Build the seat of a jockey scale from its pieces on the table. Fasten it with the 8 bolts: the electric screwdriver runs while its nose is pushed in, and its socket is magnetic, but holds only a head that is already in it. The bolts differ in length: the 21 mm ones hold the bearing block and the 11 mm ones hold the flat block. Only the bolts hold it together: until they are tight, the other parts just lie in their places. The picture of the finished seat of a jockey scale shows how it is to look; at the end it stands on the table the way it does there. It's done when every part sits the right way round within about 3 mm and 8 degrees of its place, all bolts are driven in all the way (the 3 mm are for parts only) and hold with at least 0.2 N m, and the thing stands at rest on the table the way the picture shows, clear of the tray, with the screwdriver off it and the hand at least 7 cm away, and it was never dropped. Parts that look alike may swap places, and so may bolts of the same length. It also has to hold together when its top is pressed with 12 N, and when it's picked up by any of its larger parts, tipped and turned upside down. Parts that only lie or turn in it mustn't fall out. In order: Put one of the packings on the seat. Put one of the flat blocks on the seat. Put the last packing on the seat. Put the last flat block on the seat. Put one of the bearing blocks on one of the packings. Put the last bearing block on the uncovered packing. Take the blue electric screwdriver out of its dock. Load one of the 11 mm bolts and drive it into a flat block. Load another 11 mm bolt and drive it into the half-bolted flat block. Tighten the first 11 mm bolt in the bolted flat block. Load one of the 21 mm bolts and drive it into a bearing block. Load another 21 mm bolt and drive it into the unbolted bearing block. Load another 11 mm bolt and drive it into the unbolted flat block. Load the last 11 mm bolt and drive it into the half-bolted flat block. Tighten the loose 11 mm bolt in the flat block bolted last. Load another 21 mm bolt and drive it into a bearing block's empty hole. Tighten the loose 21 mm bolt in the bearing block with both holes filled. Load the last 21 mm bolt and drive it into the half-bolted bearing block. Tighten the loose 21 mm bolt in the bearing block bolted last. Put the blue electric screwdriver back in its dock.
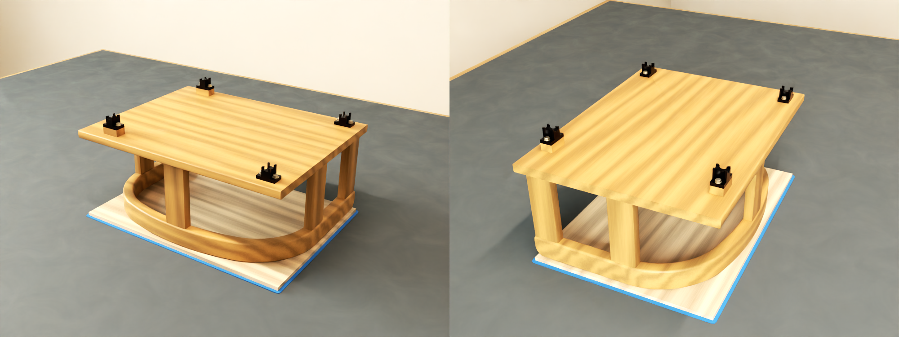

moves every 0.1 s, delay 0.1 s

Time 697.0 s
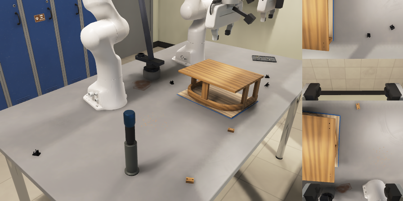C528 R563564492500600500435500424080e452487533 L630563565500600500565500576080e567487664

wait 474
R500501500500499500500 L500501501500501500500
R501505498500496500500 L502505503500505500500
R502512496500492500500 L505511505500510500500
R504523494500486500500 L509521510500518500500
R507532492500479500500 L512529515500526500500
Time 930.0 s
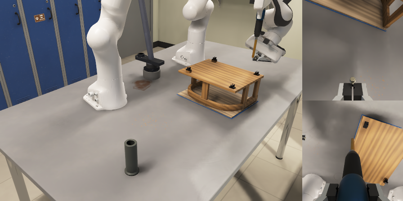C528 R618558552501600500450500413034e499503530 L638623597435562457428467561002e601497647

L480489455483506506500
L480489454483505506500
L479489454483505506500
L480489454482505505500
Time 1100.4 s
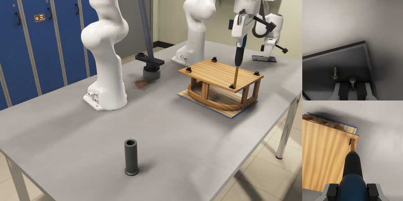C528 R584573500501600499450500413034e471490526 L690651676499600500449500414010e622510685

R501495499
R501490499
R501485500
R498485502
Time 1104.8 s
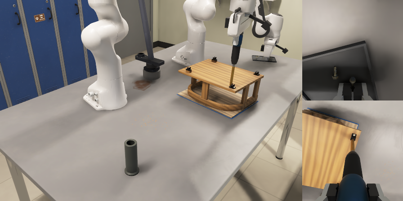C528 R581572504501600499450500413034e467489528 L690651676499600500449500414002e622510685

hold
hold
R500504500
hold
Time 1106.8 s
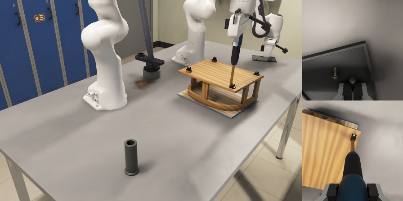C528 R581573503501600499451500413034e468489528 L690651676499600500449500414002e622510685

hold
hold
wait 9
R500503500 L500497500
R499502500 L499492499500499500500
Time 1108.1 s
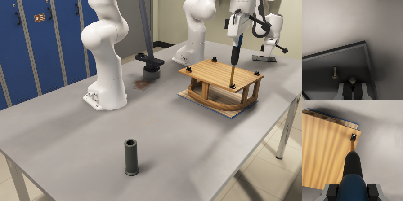C528 R581573503501600499450500413034e468489528 L690651676499600500449500414002e622510685

R499500501 L497486495499495501500
R499498501 L494483490498490503500
R499495501 L490481481497482506500
R499491502 L485482473497474509500
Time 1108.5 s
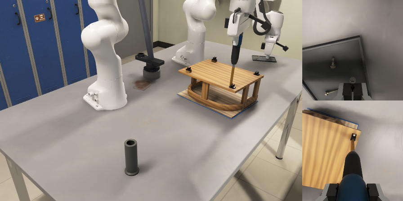C528 R581572504501600499450500413034e467489528 L689647674498600499456498410002e619507684

R501485505 L480485465497468511500
R506481509 L477488461497465513500
R512482516 L476490460498463515500
R518483524 L477490460499463517500
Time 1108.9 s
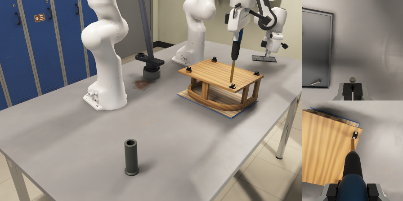C528 R582568506501600499450500413034e466489529 L681640660486599490501490400002e613502678

R524486532 L477490460501464518500
R527490537 L477490460502465519500
R529493540 L477491460504465520500
R530493539 L477491461505465520500
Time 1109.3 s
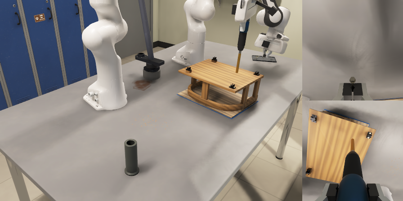C528 R591562518501600499450499413034e473490528 L671636644470593480554499416002e611499672

R530494539 L477490461507466521500
R530494539 L477490461508467522500
R530495540 L478490460509469524500
R529496539 L479490460510470524500
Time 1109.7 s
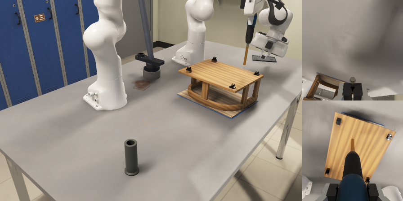C528 R604560534501600499450499413034e484494528 L661632627456585470585528454002e609498667

R526497536500499499500 L478490460511471525500
R521497529 L477490460512471526500
R515497520 L477490461514473527500e506504495
R509498512 L477490461515474527500
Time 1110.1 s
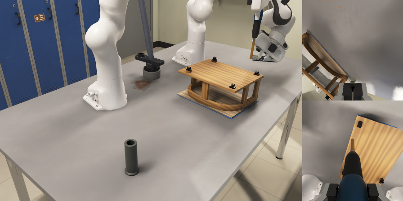C528 R615558549501600499450499413034e496500529 L651628610443572461578562500002e610499663

R505499505 L477490460516476528500
L478490460517477528500
R500499500 L478490460518478529500
L478489460519480530500
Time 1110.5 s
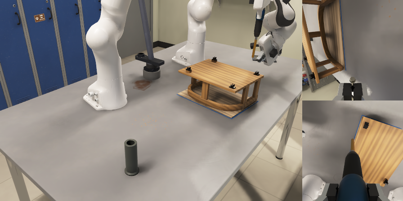C528 R617558552502600499451500413034e499502530 L641623594432557454541581542002e613501660

L478490461519482530500
L478489461520483530500
L477490460521485531500
L477490460521487532500
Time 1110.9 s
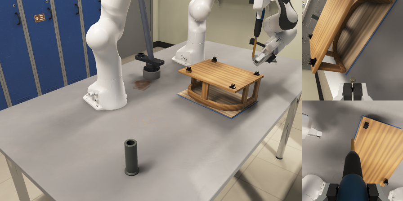C528 R617558552502600499451500413034e499502530 L632619577424540449490571570002e616504655

L478490461522489532500
L479490463522490531500e512513490
L481491467520492528500
L485493472516494523500
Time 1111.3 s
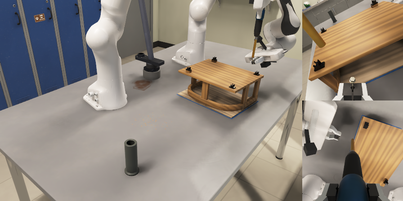C528 R617558552502600499451500413034e499502530 L622614561419522446453530583002e621509650

L490495480511497516500
L494498488506498510500
hold
L499500499501500501500
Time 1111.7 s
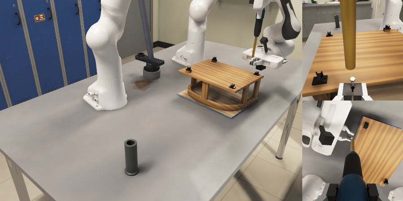C528 R617558552502600499451500413034e499502530 L617612552418511444444501583002e623512647

hold
L500500500500500500500
hold
hold
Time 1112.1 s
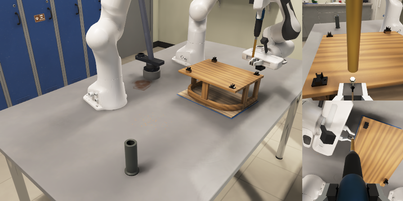C528 R617558552502600499451500413034e499502530 L617612552418511444444500583002e624512647

hold
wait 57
R500502500
R500504500
R500506499
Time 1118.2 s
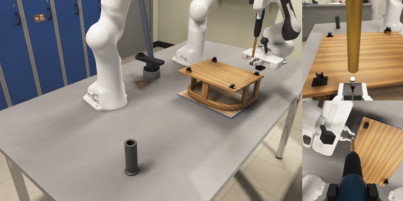C528 R617559552502600499451500413034e499502530 L617612552418510444444500583002e624512647

R501506499
R500505500
R500503500
R500501500
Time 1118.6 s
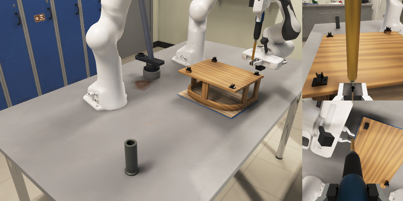C528 R617561552502600499451500413034e499502529 L617612552418510444444500583002e624512647

R500501500
R500502500
hold
R499501501
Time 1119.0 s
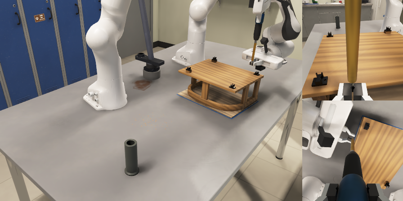C528 R618562552502600499451500413034e499502529 L617612552418511444444500583002e624512647

R498501502
R499501500
R500501498 L500499500
R500501498
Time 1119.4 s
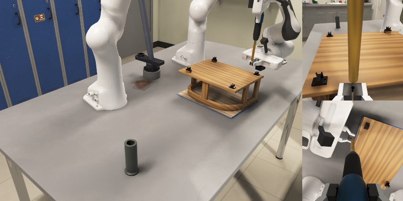C528 R617562552502600499451500413034e498502530 L617612552418511444444500583002e624512647

R498501501
R500501501
R502501500
R502501500
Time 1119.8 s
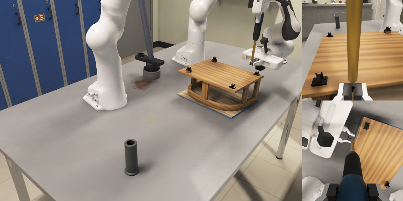C528 R617562552502600499451500413034e498502530 L617612552418511444444500583002e624512647

R500501502
hold
hold
hold
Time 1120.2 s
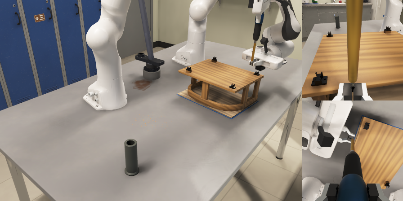C528 R617562553502600498451499413034e499502530 L617612552418511444444500583002e624512647

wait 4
R500501500
R500502499
R500503499
R500505499
R500506499
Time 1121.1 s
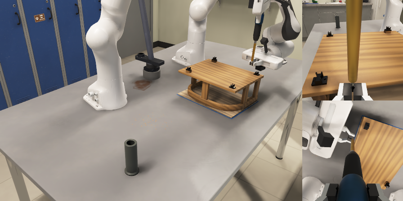C528 R617563552502600499451500413034e499502530 L617612552418511444444500583002e624512647

R500507500 L500499500499500501500
R500507500 L500499500498500502500
L500498500498500503500
R501504500 L500498500497500504500
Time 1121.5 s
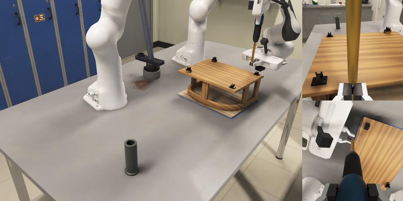C528 R617564552502600499451500413034e499502529 L617612552418509444444500583002e624513647

L500498500497500505500
L500499500497500505500
L500498499497500503500
R499502499 L500498499498500502500
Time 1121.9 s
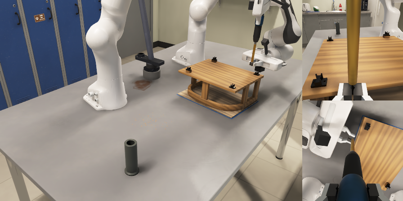C528 R618564552502600499451500413034e499503529 L617612552417502444444500583002e627516647

R499500499
R500499500
R500499500
R500499500
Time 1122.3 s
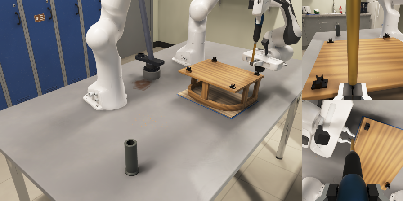C528 R618563552502600499451500413034e499502529 L617612551417500444444501583001e628517647

hold
hold
hold
hold
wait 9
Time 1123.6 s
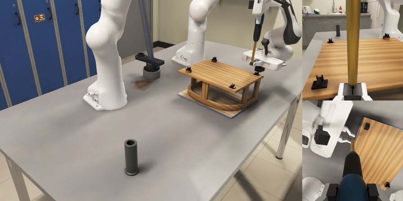C528 R618563552502600499451500413034e499502529 L617612551417500444444500583001e628517647

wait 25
L500500500500500500515
L500500500500500500513
hold
hold
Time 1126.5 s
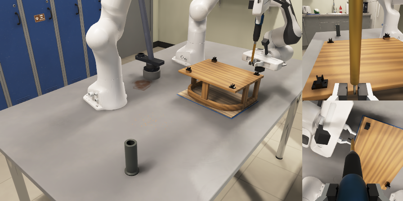C528 R617563552502600499451500413034e499503529 L617612551417500444444501583014e628517647

hold
R499498500 L501501501
R498496500 L503501503
R493494499 L508501506
R485493499 L513501510
